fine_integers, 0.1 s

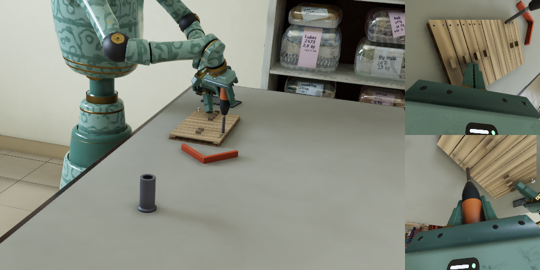R 546 -177 139, 23 40 -88, -87 49 0, 37. L 444 -5 40, 33 -57 -76, -49 -79 37, 2. Base. Camera 902 -1881 643, -23 91 -34, 96 27 6
54617,-17658,13898,-13588,23356,3322,3713,44422,-482,3998,24826,-5520,6451,152,0,0,0

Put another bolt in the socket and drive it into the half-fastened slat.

54642,-17661,13169,-13578,23388,3417,18,44585,-624,3288,24896,-5524,6299,0,1,-2,0
